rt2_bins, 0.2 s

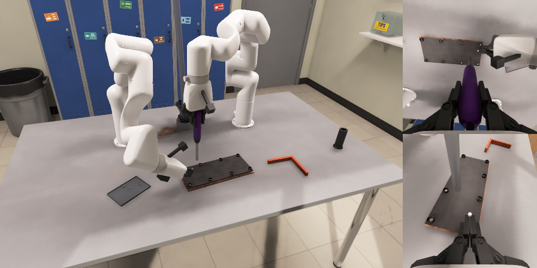R 480 -128 83, -20 77 -61, 94 32 9, 2. L 437 -73 299, 0 0 -100, 17 -99 0, 30. Camera 1318 -363 816, -80 28 -54, 32 95 2

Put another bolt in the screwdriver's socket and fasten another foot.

0 126 140 130 130 141 119 255 128 128 128 128 128 128 255
